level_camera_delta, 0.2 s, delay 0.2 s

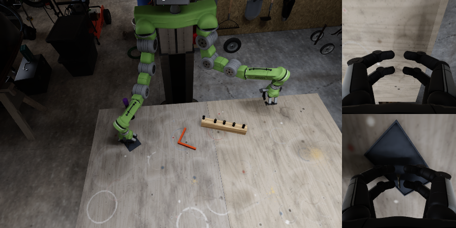R -379 1264 697, -7 99 10, 100 7 -2, 15, tips 18 -14 131, 18 16 131, -18 16 131, -18 -16 131. L 590 1147 904, 0 100 1, -5 -1 100, 16, tips 18 16 131, 18 -16 131, -18 -16 131, -18 16 131. Base. Camera 1286, -5 81 58, 100 7 0

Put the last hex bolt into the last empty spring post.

R500517501500500502485t500505497i500489495m500489495r500511495 L500500500500500500499t500500500i500500500m500500500r500500500 B500500500
